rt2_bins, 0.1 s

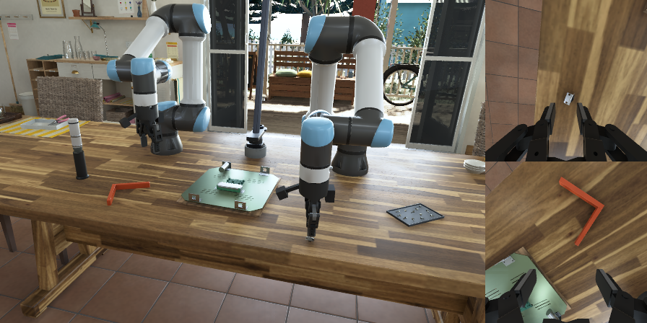R 463 -272 927, 1 1 -100, -56 -83 -1, 85. L 655 310 824, -9 2 -100, -98 -17 9, 33. Camera 1522 347 1338, -90 -24 -37, -26 96 1

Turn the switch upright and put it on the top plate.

0 123 117 131 128 127 143 1 128 128 128 129 129 142 158
